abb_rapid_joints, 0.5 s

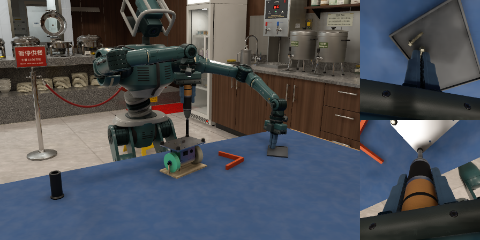R joints 100 10 -86 100 -79 94 106, 365 36 286, 0 0 -100, -26 -97 0, 37. L joints 61 69 -85 73 -87 66 92, 441 484 20, 0 -11 -99, 100 1 0, 3. Torso joints 397. Base. Camera 1632 -723 590, -84 48 -26, 50 87 -1
T_ROB_R: MoveAbsJ [100.5,9.8,-85.8,100.5,-78.8,94.1,106.4], vmax, fine, tool0;
T_ROB_R: g_MoveTo 36.5;
T_ROB_L: MoveAbsJ [60.9,68.6,-84.7,73.2,-87.1,65.7,92.5], vmax, fine, tool0;
T_ROB_L: g_MoveTo 2.8;
Set_torso [396.9];
Set_base [0.0,0.0,0.0];

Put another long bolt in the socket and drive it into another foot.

T_ROB_R: MoveAbsJ [100.1,9.8,-86.1,100.7,-79.2,93.7,106.4], vmax, fine, tool0;
T_ROB_R: g_MoveTo 31.1;
T_ROB_L: MoveAbsJ [60.8,68.3,-84.6,72.5,-87.1,65.8,92.1], vmax, fine, tool0;
T_ROB_L: g_MoveTo 9.8;
Set_base [-0.2,0.1,0.0];
